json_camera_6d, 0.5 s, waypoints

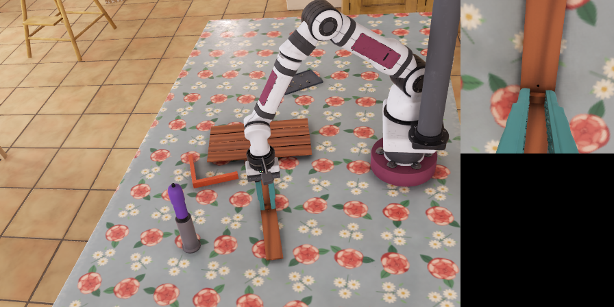R 98 134 1293, 14 80 58, -99 13 6, 17. Camera 959, -14 -76 -64
{"arm": {"position": [0.098, 0.134, 1.293], "rotation": [0.026, 0.583, -0.812, -0.989, 0.132, 0.063], "gripper": 0.017}}

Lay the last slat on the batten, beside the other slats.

{"arm": {"position": [0.088, 0.059, 1.309], "rotation": [0.244, 0.538, -0.807, -0.957, 0.270, -0.110], "gripper": 0.000}}
